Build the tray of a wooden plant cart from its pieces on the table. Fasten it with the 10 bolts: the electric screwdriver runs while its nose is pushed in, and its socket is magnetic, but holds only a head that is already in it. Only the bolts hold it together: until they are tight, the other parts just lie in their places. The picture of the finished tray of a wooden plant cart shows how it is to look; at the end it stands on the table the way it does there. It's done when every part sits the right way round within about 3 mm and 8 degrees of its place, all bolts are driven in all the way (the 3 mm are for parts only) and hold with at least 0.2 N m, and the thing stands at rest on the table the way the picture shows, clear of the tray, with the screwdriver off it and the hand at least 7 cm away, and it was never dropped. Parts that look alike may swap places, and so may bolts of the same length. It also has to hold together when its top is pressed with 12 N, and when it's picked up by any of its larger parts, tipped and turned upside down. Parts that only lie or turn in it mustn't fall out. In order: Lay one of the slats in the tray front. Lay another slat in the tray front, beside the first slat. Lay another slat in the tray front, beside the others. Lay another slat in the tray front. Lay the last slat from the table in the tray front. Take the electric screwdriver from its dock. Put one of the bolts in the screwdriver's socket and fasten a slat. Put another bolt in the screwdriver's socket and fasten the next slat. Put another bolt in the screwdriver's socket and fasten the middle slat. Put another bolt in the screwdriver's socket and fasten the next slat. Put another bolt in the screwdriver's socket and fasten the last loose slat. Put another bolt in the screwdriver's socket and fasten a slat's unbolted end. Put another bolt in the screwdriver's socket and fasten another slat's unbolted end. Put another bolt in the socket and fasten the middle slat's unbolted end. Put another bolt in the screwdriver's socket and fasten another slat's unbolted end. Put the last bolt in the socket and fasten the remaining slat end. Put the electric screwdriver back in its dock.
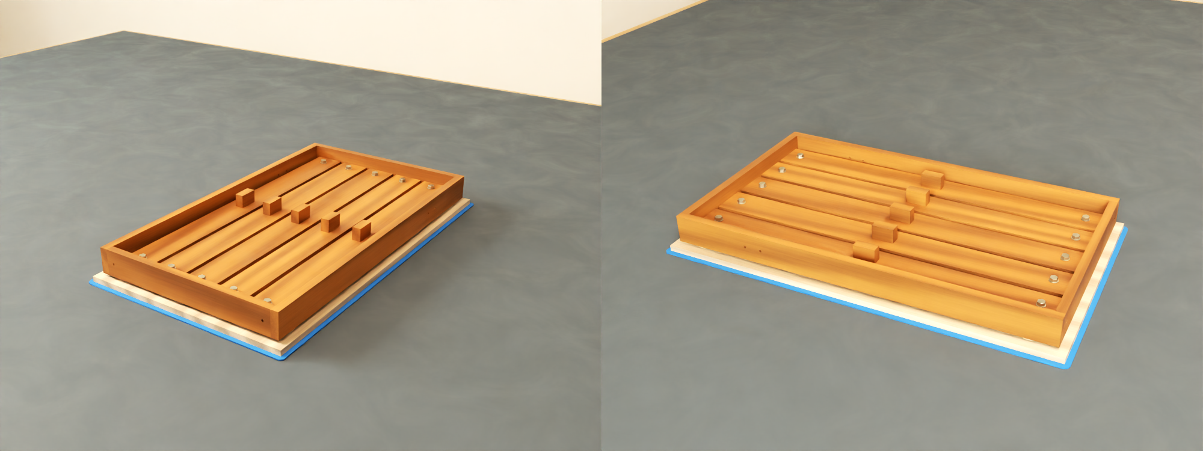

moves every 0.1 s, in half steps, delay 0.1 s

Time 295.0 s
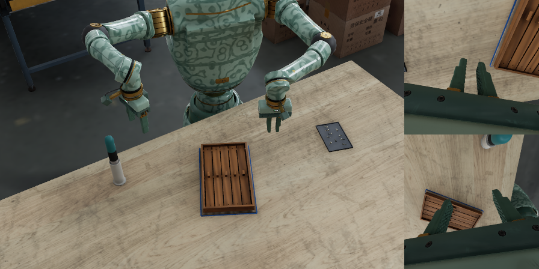C544 R427772547500600500440501580070e392726611 L544809574499600501400499497019e592756629

R401502497502524501500
R404502499501524503500
R412506500499522502500
R424508499500520500500
R440510497499518502500
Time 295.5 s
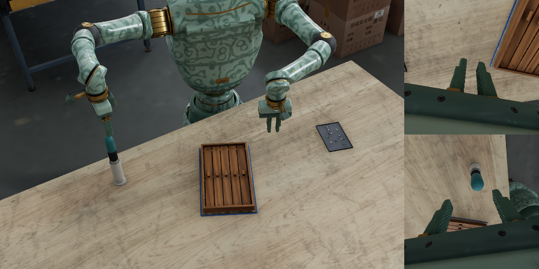C544 R401773547500600500459500591070e384729617 L544809574499600501400499497019e592756629

R459510499499512502500
R473506501500508500500
R488502501
R498500499499500502500
hold
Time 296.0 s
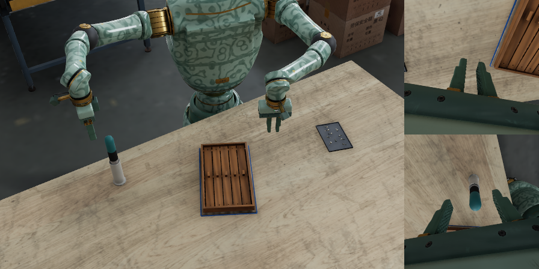C544 R390776547501600500469500595070e382730618 L544809574499600501400499497019e592756629

hold
hold
hold
R501498503
hold
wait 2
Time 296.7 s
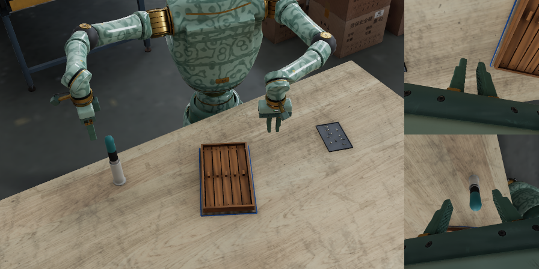C544 R390776547500600500469500595070e382730618 L544809574499600501400499497019e592756629

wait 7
R502502501
R507508503
R516518507
R526530510e493508506
R532540512
R534546513
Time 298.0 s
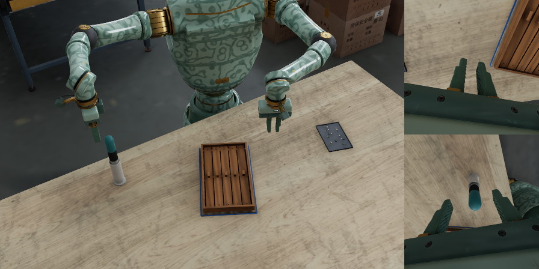C544 R394780548500600500469500595070e381732619 L544809574499600501400499497019e592757628

R532550512
R522552510
R513552506501500498494
R507552503
R503548503498500499493
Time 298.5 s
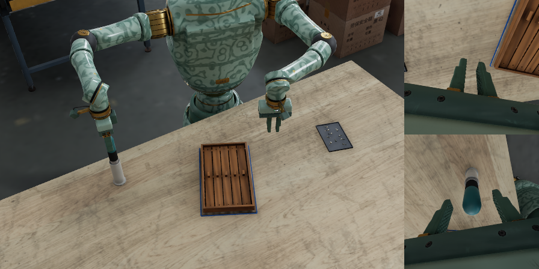C544 R401794550500600500469500595063e379738619 L544809574499600501400499497019e592757628

R501538503
R500526500500500500500
R500516500
hold
R499500502
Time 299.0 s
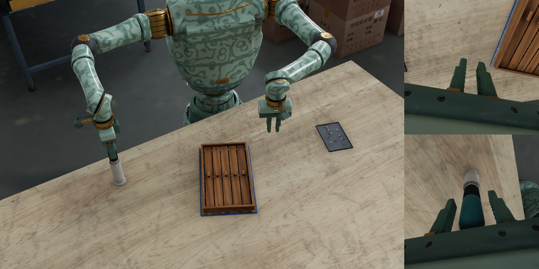C544 R401804550500600500469500595056e379741619 L544809574499600501400499497019e592757628

R499498502500500500460
R499500502500500500460
R499500502500500500461
R499500502500500500500
hold
hold
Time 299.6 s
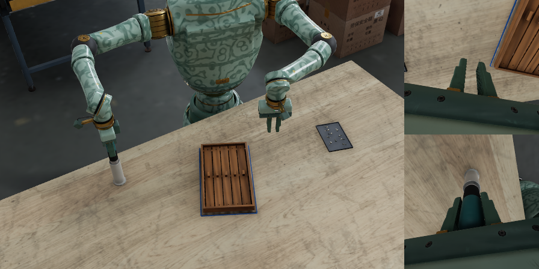C544 R401804550500600500469500595031e379741619 L544809574499600501400499497019e592757628

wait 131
R499498502 L501500503500498500500
R501492503 L505500502500490500500
R501482503 L511502505500478500500
R502466501 L519504511500460500500
R503454499 L529508513500444500500
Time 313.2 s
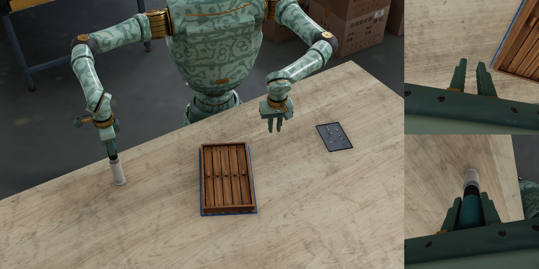C544 R401802550500600500469500595031e379741619 L546810575499600501401499484019e594756629

R502442501 L537510515500428500500
R499436502 L543510517500416500500
R499434502 L546510519500410500500
R499432502 L549510518500406500500
R505434502e509468500 L547510517500406500500
